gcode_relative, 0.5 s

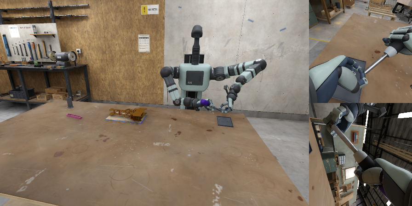R 569 98 120, 76 50 -42, -2 66 75, 0, tips 29 54 86, 16 30 59, 5 29 58, -8 26 54. L 453 166 71, 7 -78 -62, -84 -39 38, 0, tips 15 -32 90, 16 -43 92, 5 -38 53, -8 -37 47. Base. Camera 1588 -126 526, -93 -14 -34, -15 99 0

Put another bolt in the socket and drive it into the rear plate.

T1 G91 G1 X-0.6 Y-2.6 Z-3.0
T1 M100 (thumb) 0.4 -0.8 1.3
